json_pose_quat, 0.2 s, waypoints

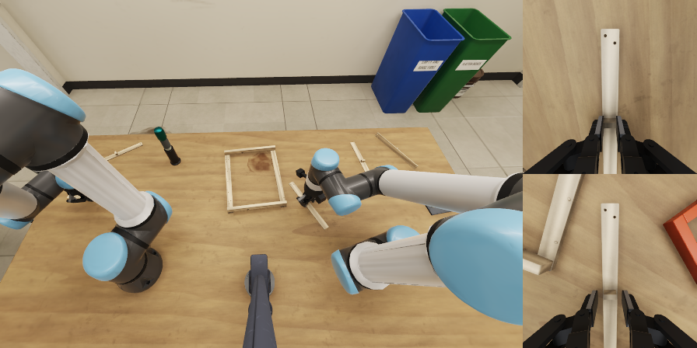R 289 -207 37, 0 -1 -100, 49 -87 0, 34. L 346 681 33, 0 -1 -100, -99 15 0, 17. Camera -91 -2 850, 53 -2 -85, -3 -100 0
{"right": {"position": [0.289, -0.207, 0.037], "rotation": [0.003, 0.968, 0.252, -0.002], "gripper": 0.034}, "left": {"position": [0.346, 0.681, 0.033], "rotation": [0.003, 0.652, -0.758, 0.002], "gripper": 0.017}}

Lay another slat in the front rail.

{"right": {"position": [0.289, -0.207, 0.032], "rotation": [0.002, 0.968, 0.252, -0.001]}, "left": {"rotation": [0.003, 0.652, -0.758, 0.003], "gripper": 0.000}}
